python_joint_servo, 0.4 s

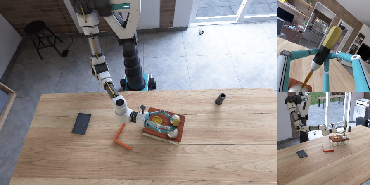R joints 31 -1 -30 80 95 -44 20, 645 274 991, 27 96 9, 96 -26 -5, 19, tips 0 -23 198, 4 12 195, -4 12 195. Torso joints 396. Base. Camera 908 167 1808, -49 -9 -86, -2 100 -9
arm.servo_j([0.535, -0.020, -0.523, 1.388, 1.657, -0.769, 0.347])
arm.gripper.move(0.019)
arm.move_thumb(0.000, -0.023, 0.198)
arm.move_index(0.004, 0.012, 0.195)
arm.move_middle(-0.004, 0.012, 0.195)
torso.move(0.396)
base.move(0.000, 0.000, 0.000)

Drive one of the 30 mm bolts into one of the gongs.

arm.servo_j([0.535, -0.024, -0.517, 1.372, 1.666, -0.775, 0.328])
arm.move_thumb(0.000, 0.009, 0.186)
arm.move_index(-0.017, -0.009, 0.182)
arm.move_middle(0.017, -0.009, 0.182)
